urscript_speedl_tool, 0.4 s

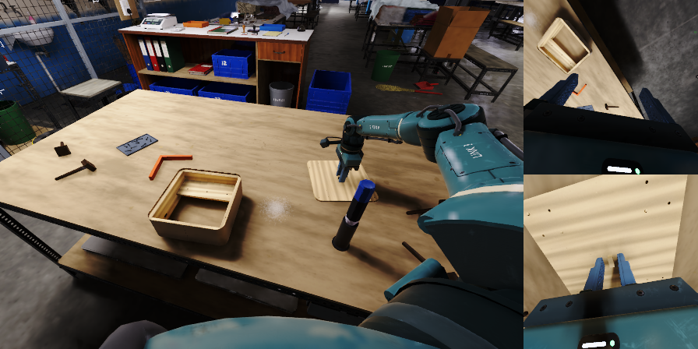R 292 540 589, 0 100 0, 0 0 100, 24. L -393 76 274, 0 100 0, -88 0 -47, 110. Base. Head -28 42. Camera 560, 0 67 74, 100 0 0

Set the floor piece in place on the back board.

speedl(in_tool([0.000, 0.000, 0.000, 0.00, 0.00, 0.00]), a=5) # right
rq_move(254) # right
speedl(in_tool([0.000, 0.000, 0.000, 0.00, 0.00, 0.00]), a=5) # left
rq_move(0) # left
set_base([0.000, 0.000, 0.000])
set_head([0.00, 0.00])
